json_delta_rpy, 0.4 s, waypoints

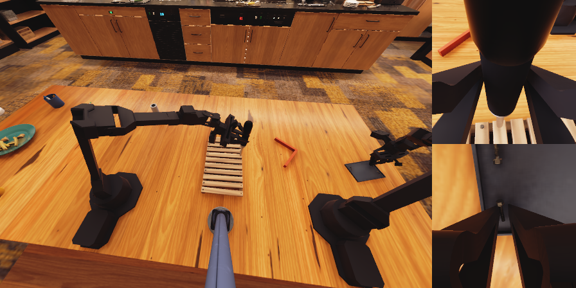R 343 -735 15, 1 0 -100, -28 96 -1, 8. L 303 -78 176, -9 -90 -43, -100 10 0, 29. Camera -87 8 659, 58 6 -81, 11 -99 0

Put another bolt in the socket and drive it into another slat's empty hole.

{"right": {"rotation": {"roll": -0.1, "pitch": 0.1, "yaw": -0.1}, "grip": 0.00}, "left": {"position": {"x": 0.0, "y": 0.0, "z": -0.6}, "rotation": {"roll": 0.0, "pitch": 0.2, "yaw": 0.1}, "grip": 0.37}}
